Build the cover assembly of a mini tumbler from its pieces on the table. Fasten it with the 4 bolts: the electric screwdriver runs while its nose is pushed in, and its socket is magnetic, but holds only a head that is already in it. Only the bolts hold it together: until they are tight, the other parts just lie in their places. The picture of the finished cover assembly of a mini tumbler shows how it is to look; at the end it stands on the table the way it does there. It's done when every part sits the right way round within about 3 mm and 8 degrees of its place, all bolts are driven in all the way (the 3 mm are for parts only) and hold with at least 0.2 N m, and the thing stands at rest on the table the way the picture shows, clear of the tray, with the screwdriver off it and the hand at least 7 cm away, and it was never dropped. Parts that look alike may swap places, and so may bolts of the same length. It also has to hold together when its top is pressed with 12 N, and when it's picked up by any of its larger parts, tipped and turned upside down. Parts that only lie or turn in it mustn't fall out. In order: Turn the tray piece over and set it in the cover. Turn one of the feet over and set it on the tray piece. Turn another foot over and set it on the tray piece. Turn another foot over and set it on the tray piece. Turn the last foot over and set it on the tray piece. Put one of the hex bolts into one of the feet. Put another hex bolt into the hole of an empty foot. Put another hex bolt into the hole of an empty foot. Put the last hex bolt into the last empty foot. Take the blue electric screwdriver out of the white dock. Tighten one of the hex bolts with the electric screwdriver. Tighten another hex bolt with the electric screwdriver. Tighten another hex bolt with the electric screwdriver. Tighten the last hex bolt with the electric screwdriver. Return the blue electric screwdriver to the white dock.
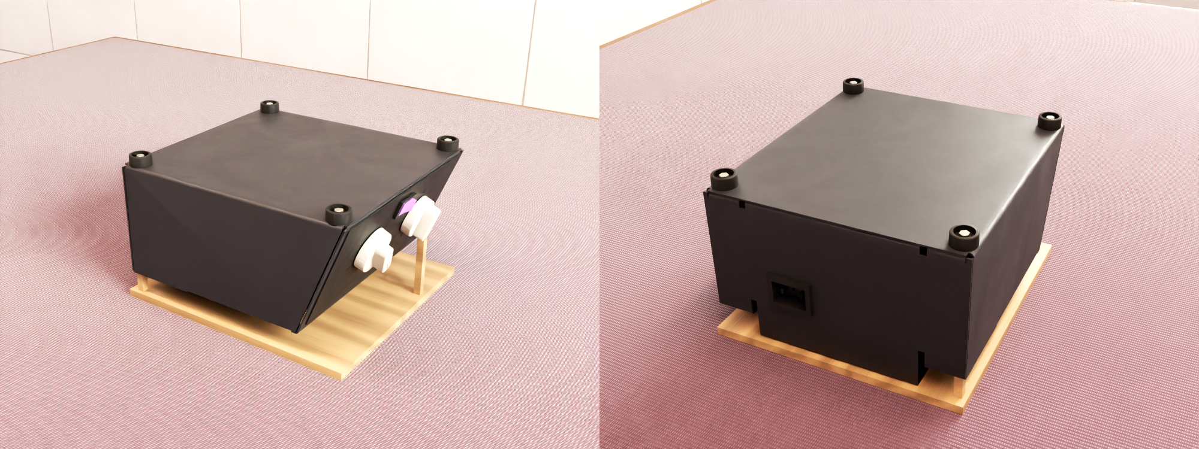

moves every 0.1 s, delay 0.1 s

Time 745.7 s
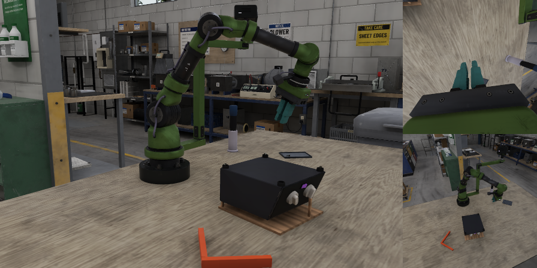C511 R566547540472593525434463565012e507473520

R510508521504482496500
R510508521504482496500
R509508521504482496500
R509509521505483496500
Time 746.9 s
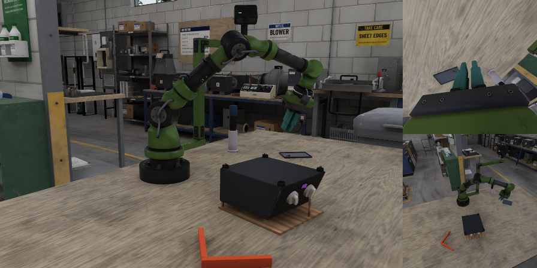C511 R578560568470593520405472488012e526487526

R508513523505483496500
R508513523505483496500
R507514523506483496500
R507515524506483496500
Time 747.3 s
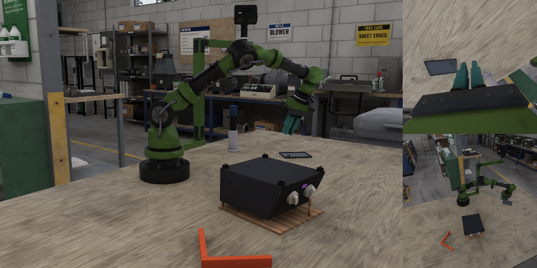C511 R582566578470593520410479461012e533494530

R507515524506482496500
R507516524506482496500
R507516524507483496500
R506516524507483496500
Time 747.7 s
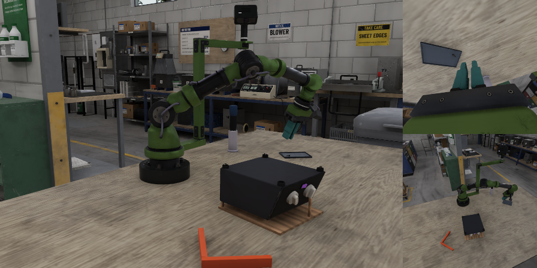C511 R585572589469593520423488437012e538502536

R506517522506484496500
R505519518505486497500
R504519512503491498500
R502518505
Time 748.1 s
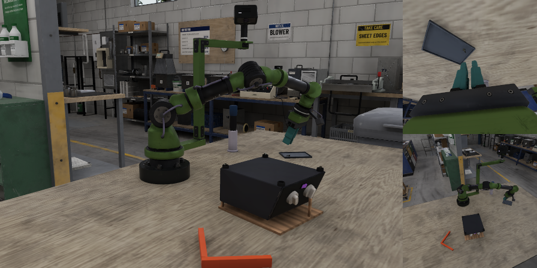C511 R587580598469593521440498420012e542511543

R501512501
hold
hold
hold
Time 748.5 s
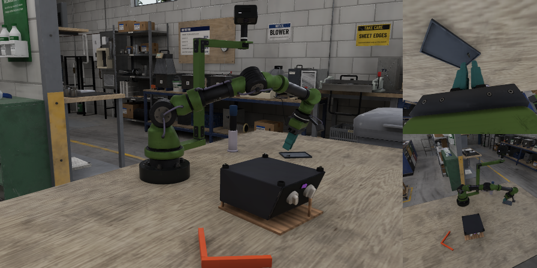C511 R588585599469593521443500418012e543514544

R500500500
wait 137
R500501500
R500508500
R500518499501499499500
R500519499501498499500
R500510500
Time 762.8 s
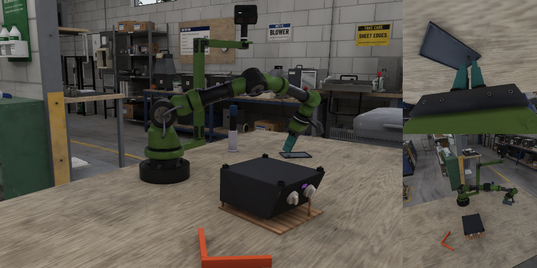C511 R588589599470593521443500418012e543516544

R500503500
hold
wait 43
R500500500500500500497
R500500500500500500508
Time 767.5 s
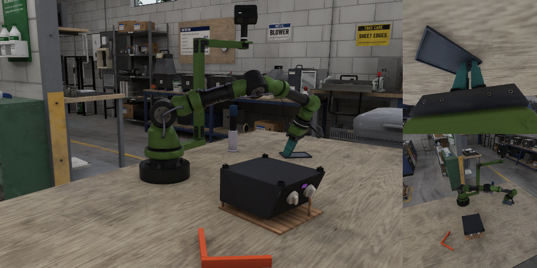C511 R588591599470593521444501417012e544517544

hold
R500500500500500500497
hold
R500500500500500500497
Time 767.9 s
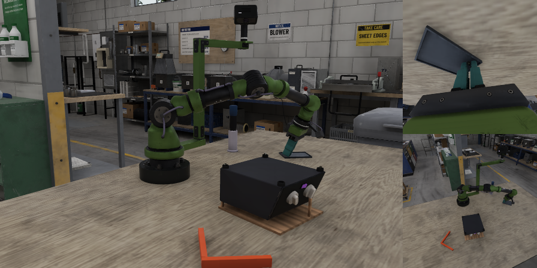C511 R588591599470593521444501417010e544517544

hold
hold
hold
hold
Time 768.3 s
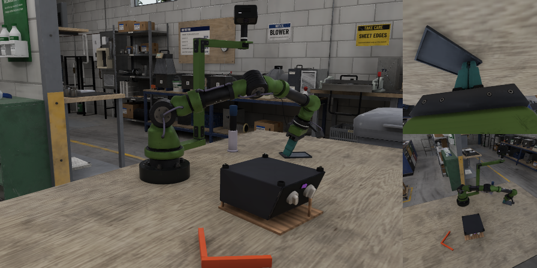C511 R588591599470593521444501417006e544517544

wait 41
R500499500
R500493500
R500484500
R500476498500502500500
R500472494500505500500
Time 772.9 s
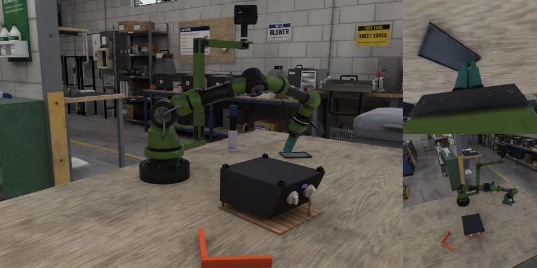C511 R588587599470593521444501417006e543515544

R500477487500510500500
R501485481500515500500
R502491479500518500500
R502494478500518501500
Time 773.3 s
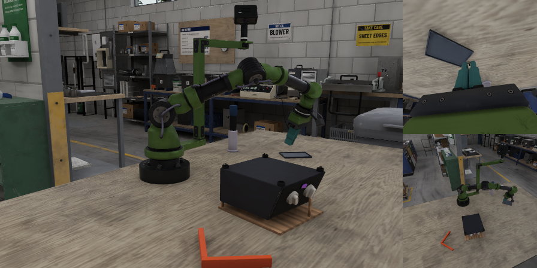C511 R588578593474593526430501428006e540507537

R501494477500518501500
R501493477500519500500
R502492477500519500500
R502493476500519500500
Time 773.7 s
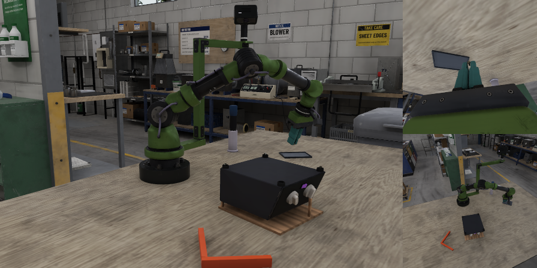C511 R588575583482593533413501451006e536500527

R502493476500518500500
R502493476500518500500
R502493476500518500500
R502493476500519500500
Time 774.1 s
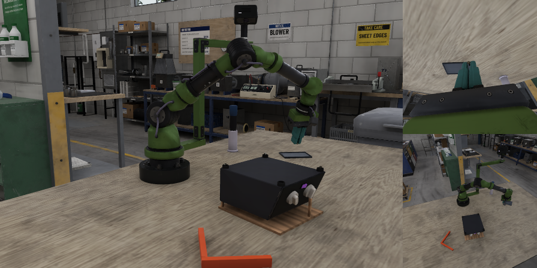C511 R589572573492593536403501476006e530493519

R502494476500519500500
R502494476500518500500
R502493475500518500500
R503493475500519500500
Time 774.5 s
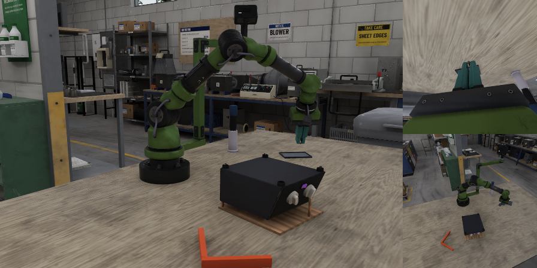C511 R590569562503593537400501504006e523487515

R503493476500519500500
R502493476500518500500
R501493475500518500500
R502493474500519500500
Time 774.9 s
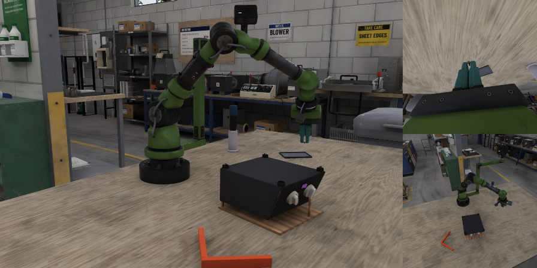C511 R591566551513593535405501532006e516482513

R502493474500519500500
R501493475500518500500
R502493475500518500500
R502493475500519501500
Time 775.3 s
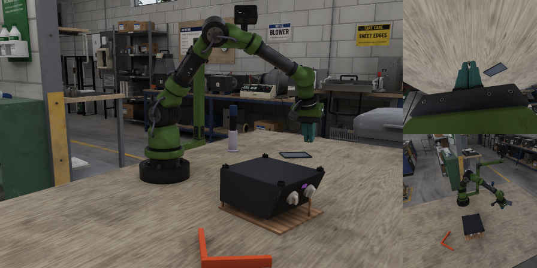C511 R592563540523593530418501557006e510477512

R502493474500519500500
R501494474500518500500
R500494475500518500500
R499494476500519500500
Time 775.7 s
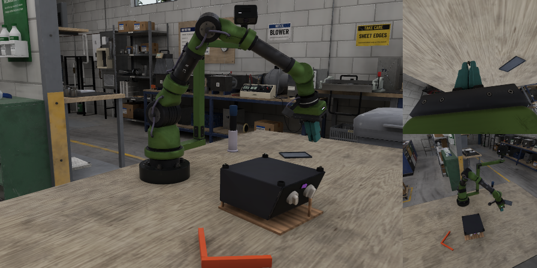C511 R592560529530593523437501578006e505474514

R498494476500519500500
R497495477500518500500
R495496478500518500500
R494496478500519500500
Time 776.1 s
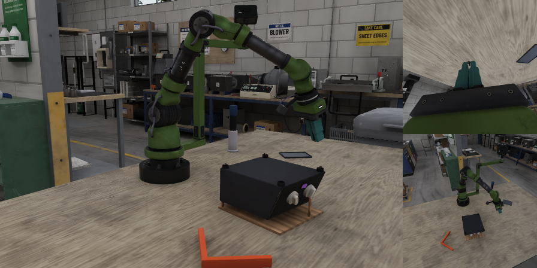C511 R591558519535593514461501592006e502472516

R493497477500519500500
R492497478500518500500
R491497479500518500500
R490498479500519500500
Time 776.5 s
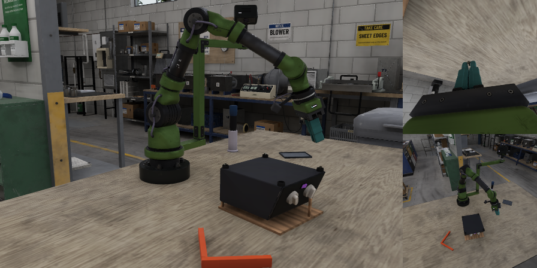C511 R588557510538592504488501599006e498469519

R488499480500519500500
R487498481500519500500
R487498481500519500500
R486499481500518501500
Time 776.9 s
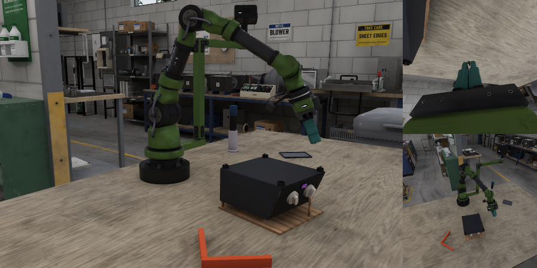C511 R583556501538592493517500599006e495467522

R486500481500518501500
R486499481500519500500
R485499481500519500500
R485499481500519500500
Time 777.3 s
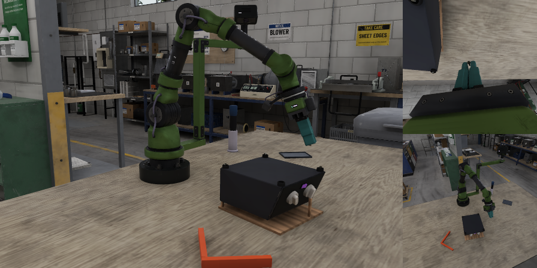C511 R577556493534593483544500590006e493466524

R486499481500518500500
R486499481500518500500
R485500481500519500500
R485500481500519500500
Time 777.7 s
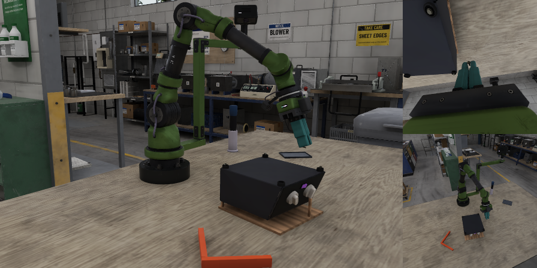C511 R571555484528593475567500574006e491466526

R485499481500519501500
R485498482500518501500
R485499482500518500500
R485499481499519500500
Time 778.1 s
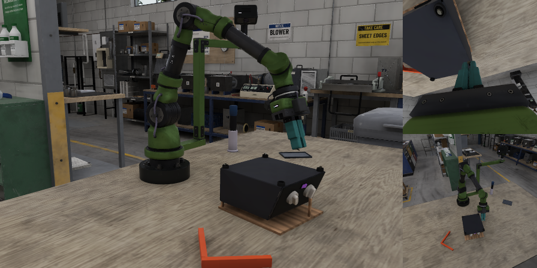C511 R564555476520593468585500553006e491466526

R485499481500519500500
R485499481500518500500
R485499481500519500500
R485500482500519500500
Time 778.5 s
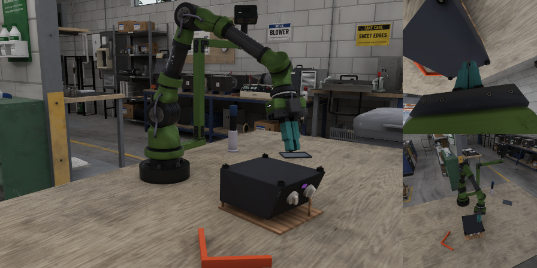C511 R557554468510593464596500527006e492466525

R485499483500518500500
R485499482500518500500
R485499482500519500500
R485499483500519500500
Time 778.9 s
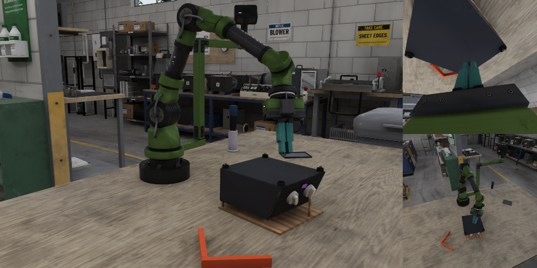C511 R551554460500593463600500499006e494467524

R484500483500519500500
R485501484500517500500
R489507487500513500500
R493513493500509501500
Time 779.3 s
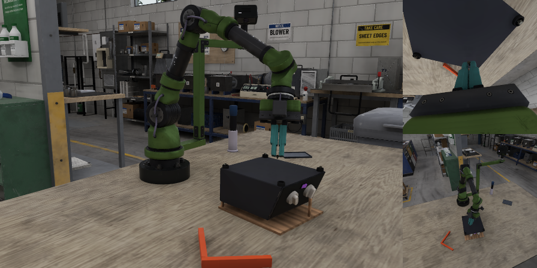C511 R545554453490593464596500473006e497468521

R497515497
R500512499
R500507500
R500502501500500499500
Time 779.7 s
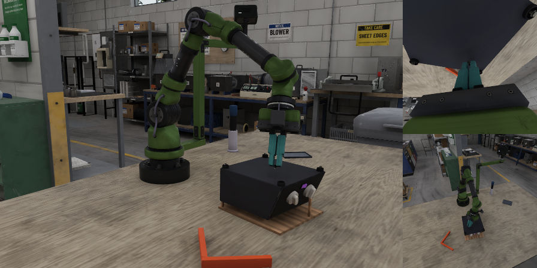C511 R543560452487593465595501467006e500470519

hold
hold
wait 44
R500502499
R500507499
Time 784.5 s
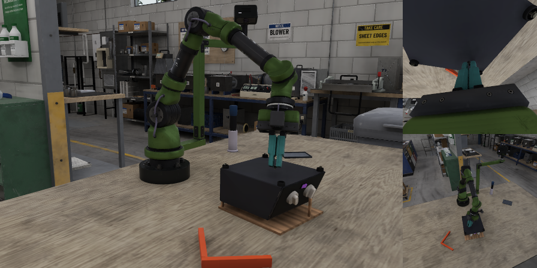C511 R544560452488593465595500467006e500470519

R500511500
R499510500
hold
R500501500
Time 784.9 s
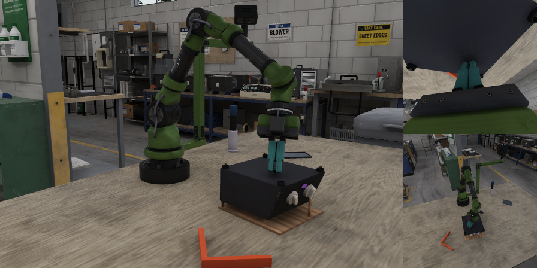C511 R543563452488593465595500467006e501471518

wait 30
R500500500500500500507
hold
hold
hold
hold
hold
hold
hold
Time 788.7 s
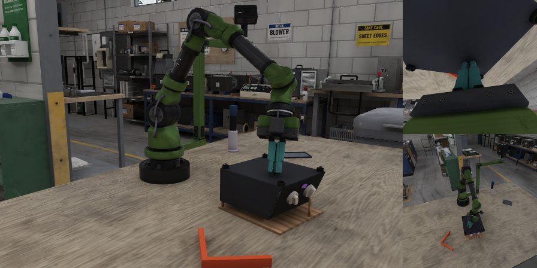C511 R543564452488593465595500467012e501471518

hold
hold
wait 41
R500498500
R500496500498500501500
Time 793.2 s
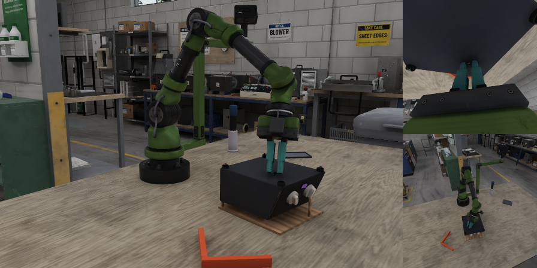C511 R543564452488593465595500467013e501471518

R500496500494500502500
R500497500490500504500
R500497500487500505500
R500498501486500505500
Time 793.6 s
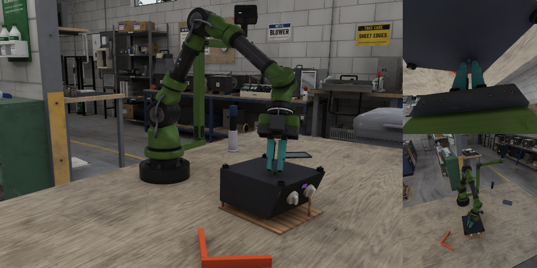C511 R543562452485589457595500467013e502471521

R500499501486500505500
R500499500486500505500e509503509
R500498500486500505500
R500499501486500505500
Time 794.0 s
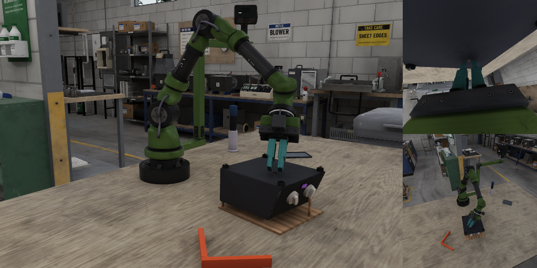C511 R543561452479577440595500468013e506472526

R501499501487500504500
R501499501489500503500
R500499500493500502500
R500500500
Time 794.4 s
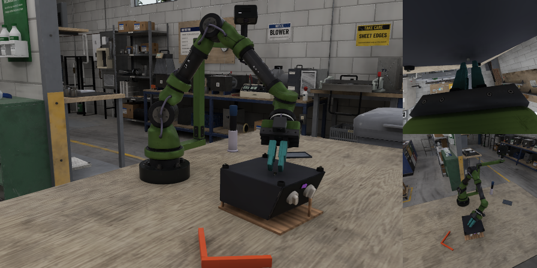C511 R544561453475563426595500468013e511474530

R500501500499500501500
hold
hold
hold
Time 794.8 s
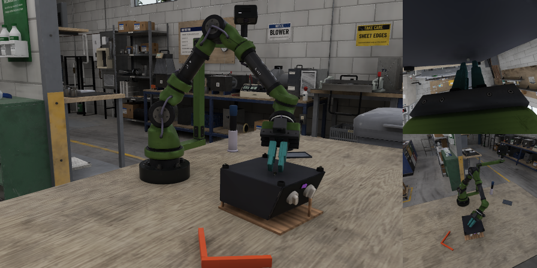C511 R544561453474560424595500468013e512475531

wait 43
R500501500
R500504500
R500505500
hold
hold
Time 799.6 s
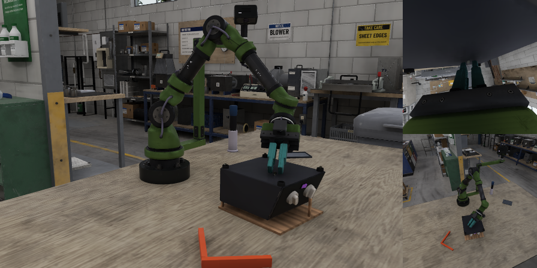C511 R544562453474560424595500468013e513475530

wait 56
R500501501
R500501501499500501500
hold
hold
hold
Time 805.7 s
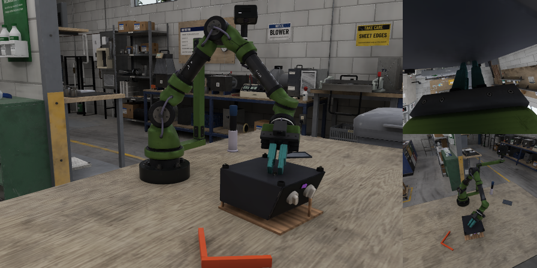C511 R544563453473559424595501468013e513475531

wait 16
R500500500500500500497
R500500500500500500496
R500500500500500500508
hold
hold
R500500500500500500497
R500500500500500500497
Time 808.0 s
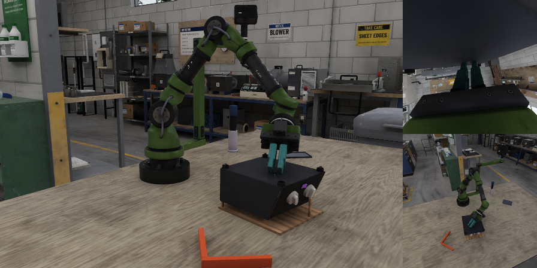C511 R544563453473559424595501468011e513475531

hold
hold
R500500500500500500497
hold
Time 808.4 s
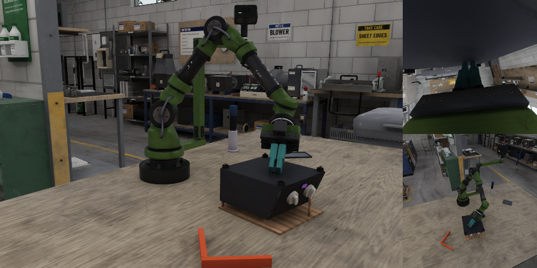C511 R544563453473559424595501468007e513475531

hold
R500500500500500500508
hold
hold
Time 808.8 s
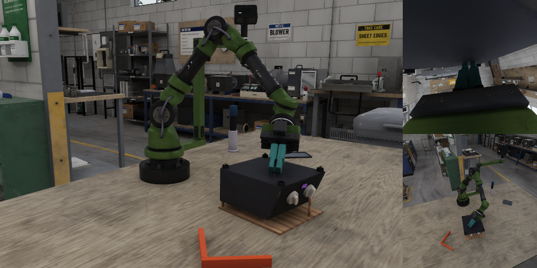C511 R544563453473559424595501468006e513475531

hold
hold
hold
hold
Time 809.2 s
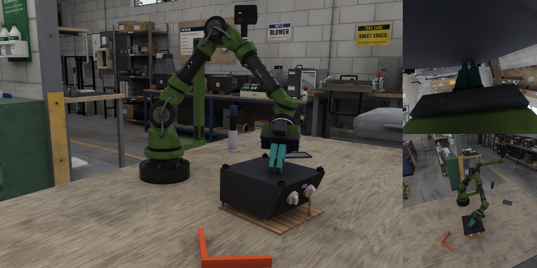C511 R544563453473559424595501468007e513475531

hold
hold
hold
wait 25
R500498500
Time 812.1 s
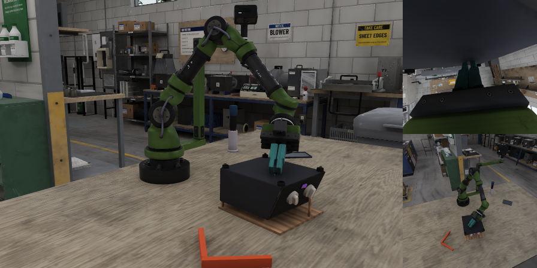C511 R544563453473559424595501468007e513475531

R500489499501500500500
R500481498503500499500
R499483495508500497500
R500489492514500495500
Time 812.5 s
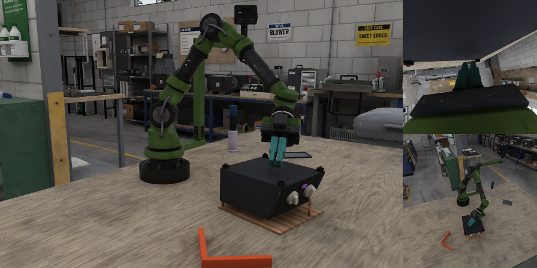C511 R544557452474562426595501468007e510473531

R500493489517500494500
R501494489517500494500
R501494490518500494500
R500494490518500494500
